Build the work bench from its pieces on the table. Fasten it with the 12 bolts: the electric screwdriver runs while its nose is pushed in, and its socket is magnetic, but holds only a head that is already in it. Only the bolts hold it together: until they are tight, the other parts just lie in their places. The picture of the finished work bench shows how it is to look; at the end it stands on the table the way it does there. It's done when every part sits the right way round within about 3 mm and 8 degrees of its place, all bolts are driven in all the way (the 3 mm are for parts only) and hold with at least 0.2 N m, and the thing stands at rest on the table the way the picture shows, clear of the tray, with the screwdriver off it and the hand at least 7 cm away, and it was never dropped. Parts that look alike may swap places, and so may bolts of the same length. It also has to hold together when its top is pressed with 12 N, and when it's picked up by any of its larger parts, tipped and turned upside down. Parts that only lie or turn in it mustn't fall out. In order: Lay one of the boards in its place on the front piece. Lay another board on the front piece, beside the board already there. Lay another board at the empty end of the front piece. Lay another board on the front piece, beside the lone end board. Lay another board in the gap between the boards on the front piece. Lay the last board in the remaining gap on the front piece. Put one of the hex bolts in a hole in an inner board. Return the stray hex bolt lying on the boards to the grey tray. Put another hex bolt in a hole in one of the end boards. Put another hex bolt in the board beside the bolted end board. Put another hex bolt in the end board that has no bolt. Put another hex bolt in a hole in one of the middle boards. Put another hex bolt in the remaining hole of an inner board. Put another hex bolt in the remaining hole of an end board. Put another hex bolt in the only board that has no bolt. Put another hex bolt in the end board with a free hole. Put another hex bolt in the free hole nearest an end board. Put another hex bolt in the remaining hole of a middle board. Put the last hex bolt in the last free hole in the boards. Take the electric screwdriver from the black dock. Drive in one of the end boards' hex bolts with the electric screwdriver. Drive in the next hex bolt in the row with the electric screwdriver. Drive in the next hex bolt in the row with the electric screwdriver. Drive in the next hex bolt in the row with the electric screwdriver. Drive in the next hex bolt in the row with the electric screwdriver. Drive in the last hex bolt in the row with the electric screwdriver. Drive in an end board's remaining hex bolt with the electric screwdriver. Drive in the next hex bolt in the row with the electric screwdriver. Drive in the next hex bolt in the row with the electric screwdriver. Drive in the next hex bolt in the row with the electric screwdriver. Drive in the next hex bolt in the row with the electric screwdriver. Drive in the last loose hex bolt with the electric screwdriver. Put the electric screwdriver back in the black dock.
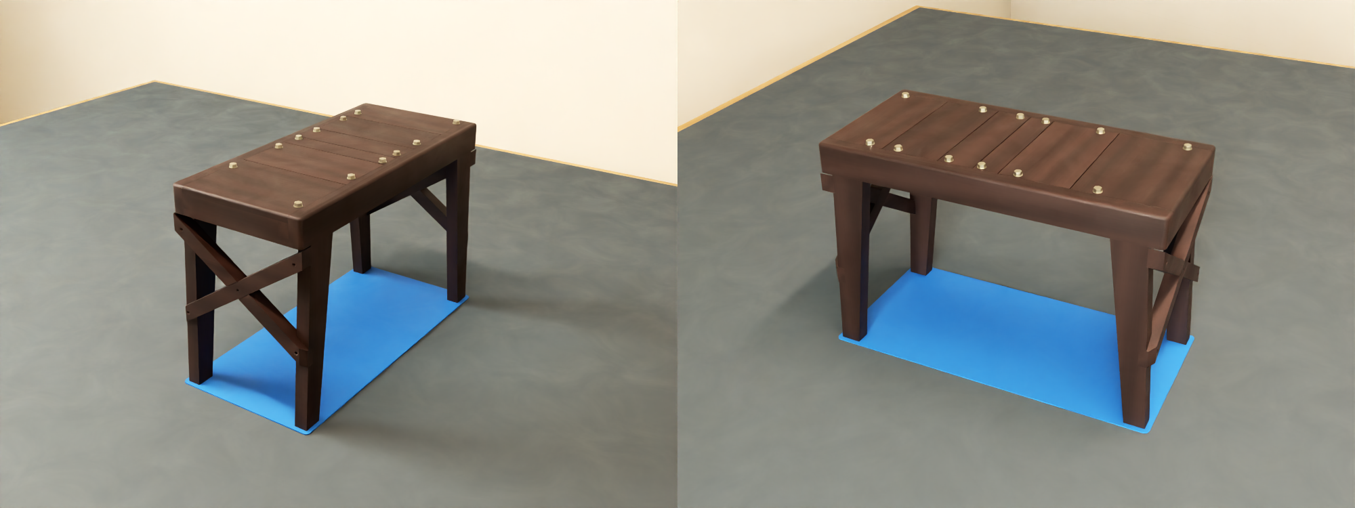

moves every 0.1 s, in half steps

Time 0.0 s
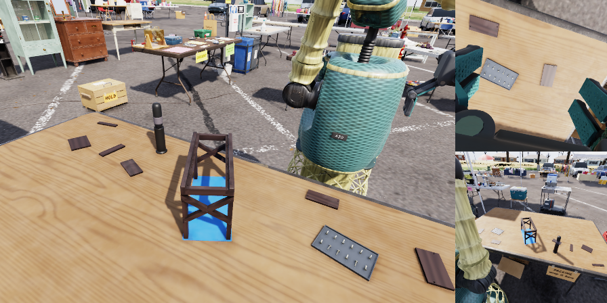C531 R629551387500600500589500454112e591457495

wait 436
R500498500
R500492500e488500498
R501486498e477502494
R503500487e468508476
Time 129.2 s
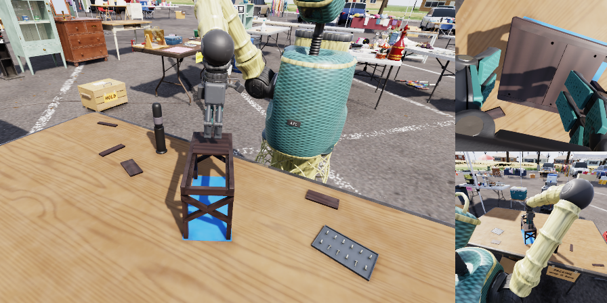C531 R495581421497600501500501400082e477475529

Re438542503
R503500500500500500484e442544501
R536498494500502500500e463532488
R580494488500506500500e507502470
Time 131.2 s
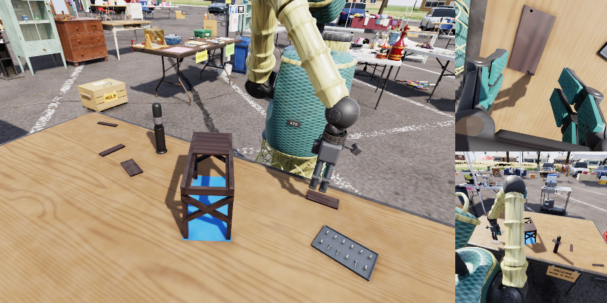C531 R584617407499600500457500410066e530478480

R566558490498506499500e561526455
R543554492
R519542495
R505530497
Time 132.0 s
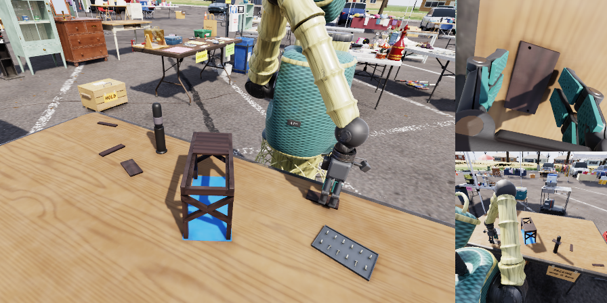C531 R592629405499600500456500410066e542484471

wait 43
R497500500
R492502504
R486506507
R484510507
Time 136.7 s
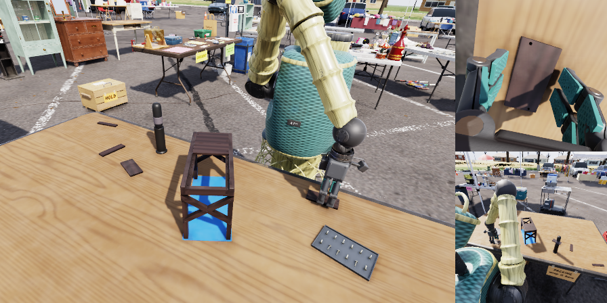C531 R591630406500600500456500410066e541484471

R488512505
R495514503
R499510502
R500504500
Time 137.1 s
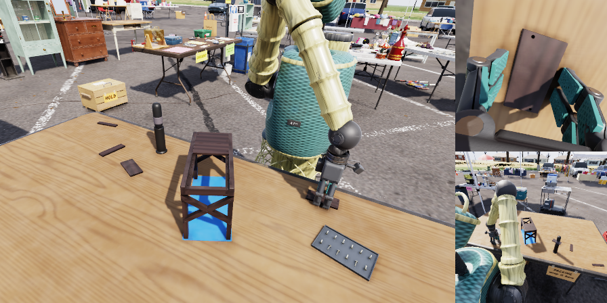C531 R589632407500600500456500410066e541484470

hold
R500500500500500500460
R500500500500500500460
R500500500500500500460
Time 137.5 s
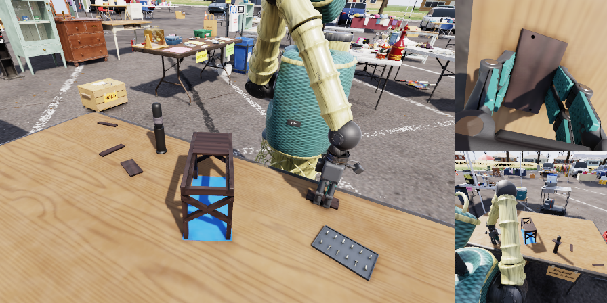C531 R589632407500600500456500410050e541484470

R500500500500500500460
R500500500500500500490
R500500500500500500490
R500500500500500500490
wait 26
R500494500
R500484500e486496504
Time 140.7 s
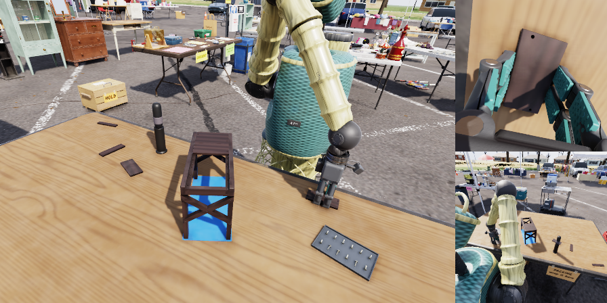C531 R589632407499600500456500410050e541484471

R488472495500496500500
R473460488500490500500
R455450478500474500500
R438442472502456501500e405504514
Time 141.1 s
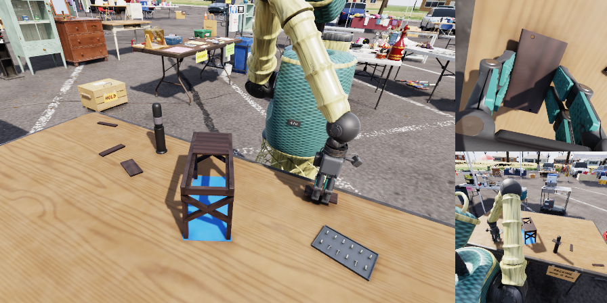C531 R584624404499600499465499406050e532482474

R429442467502442501500
R429446467502432501500
R438450472500428503500e399528509
R444454474500428503500
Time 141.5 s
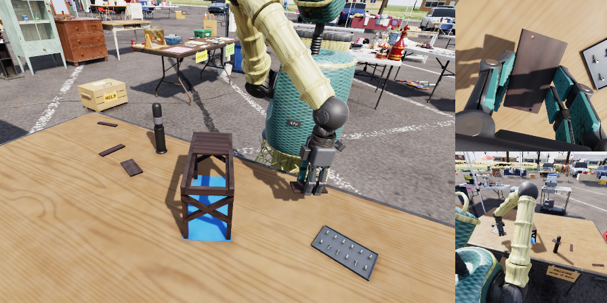C531 R570613398499600500506500400050e508487476

R448458475502428501500
R452456476502428501500e427532507
R455456478500428503500
R456458481502428501500e438532506
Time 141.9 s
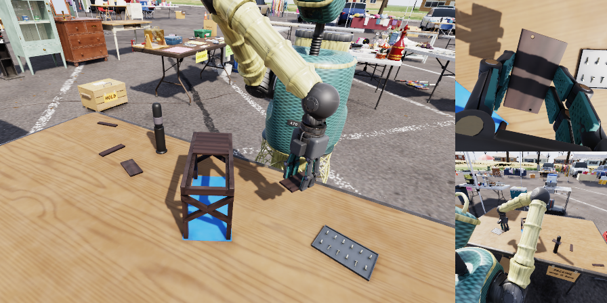C531 R558602392498600500562501422050e492493478

R459458481503428503500
R459460481503428503500e449532505
R459460481502428501500
R459462481502428501500e455532504
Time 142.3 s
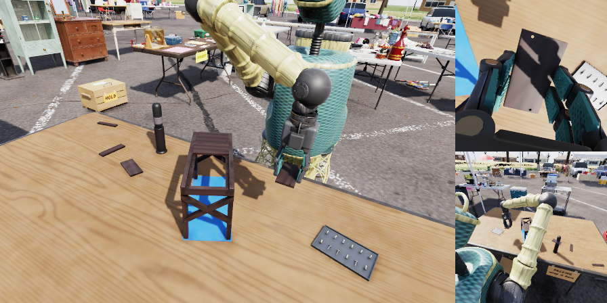C531 R548593388497600500594503466050e480500479

R459462481503428503500
R459464481503428503500e465530502
R456462481503428503500
R453466482503428503500e466530503
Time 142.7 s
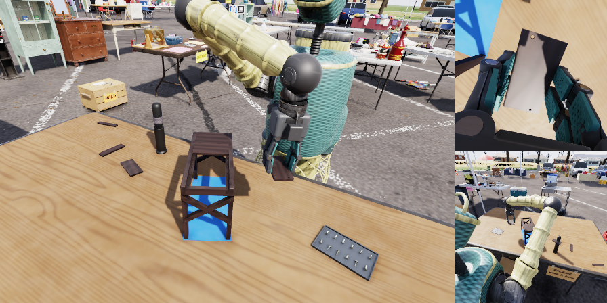C531 R539585384496600500598504519050e472506480

R450470479503428503500
R444474480503428503500e469530503
R441478480503428503500
R437482476503428503500e472534500
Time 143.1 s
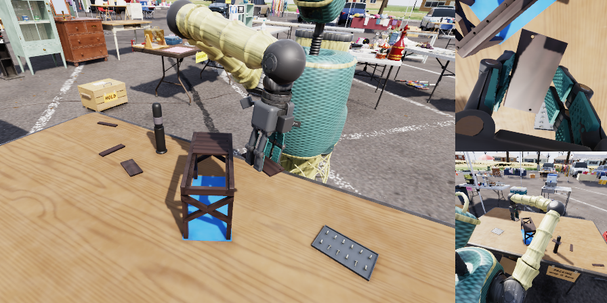C531 R527579379495600500574504568050e466513481

R434488473504428501500
R425496471504428501500
R418500471503430503500e472538500
R411506470503434503500
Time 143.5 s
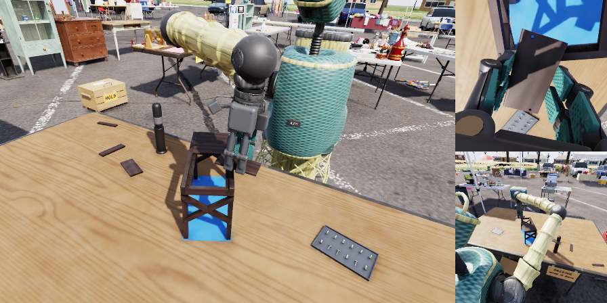C531 R511577373494600500528501596050e459521480

R416512469503448503500
R430516475502464501500
R455516486500480503500e487524500
R480518493499492502500
